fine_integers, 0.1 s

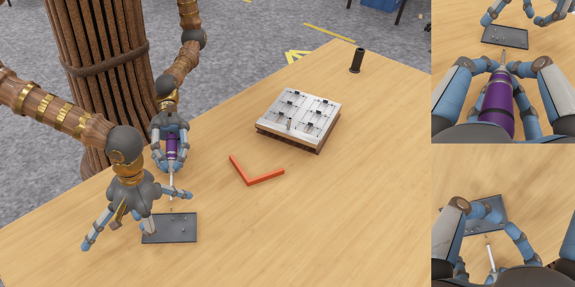R 710 -403 817, -1 0 -100, -99 17 1, 13, tips 0 -16 163, 145 0 158, 0 16 163, -146 0 158. L 601 -218 817, 71 -56 -43, -11 -69 71, 19, tips 0 20 177, 21 0 178, 1 -19 177, -17 0 178. Base. Camera 1260 -660 1630, -53 51 -68, 69 72 0
71050,-40298,81666,20170,-23991,-25,1269,0,-1583,16310,14522,-11,15795,13,1646,16303,-14598,-13,15765,60148,-21834,81748,21440,2647,9672,1908,0,2014,17692,2147,33,17753,59,-1853,17676,-1680,31,17763,0,0,0

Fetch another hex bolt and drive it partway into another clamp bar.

71060,-40311,81659,20170,-23992,-21,1272,0,-1591,16312,14553,-12,15767,13,1659,16299,-14553,-14,15796,60354,-22205,81634,20979,4313,8833,391,300,315,16686,-1153,244,15353,449,445,16178,29,-162,16759,3,-4,2
